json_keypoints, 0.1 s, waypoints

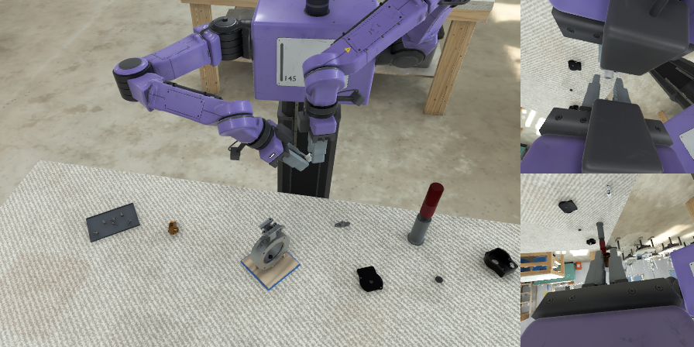R 423 -14 319, -18 68 -71, -97 -25 1, 13. L 414 21 344, 0 0 -100, -96 -26 0, 27. Camera 1136 -5 1008, -69 -10 -72, -12 99 -3
{"right": {"points": [444.9, -95.6, 404.7, 438.5, -10.2, 319.1, 407.0, -18.4, 319.4]}, "left": {"points": [414.2, 20.8, 464.0, 391.5, 14.4, 344.0, 436.7, 26.8, 343.9]}}

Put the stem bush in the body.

{"right": {"points": [445.2, -95.3, 403.7, 432.5, -11.4, 318.3, 413.1, -16.4, 318.6]}, "left": {"points": [413.6, 21.5, 462.4, 391.4, 14.7, 342.4, 436.6, 27.2, 342.5]}}
